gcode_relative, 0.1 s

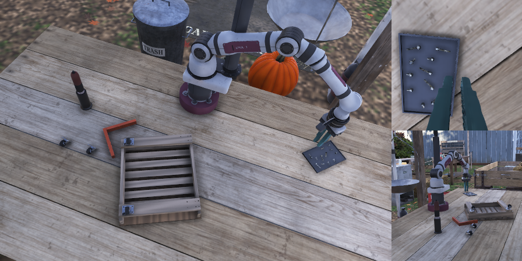R 62 512 53, 0 -1 -100, -70 -71 0, 11. Camera 806 200 986, -54 -13 -83, -33 94 7

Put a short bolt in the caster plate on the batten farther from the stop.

G91 G1 X-0.2 Y0.3 Z-0.2
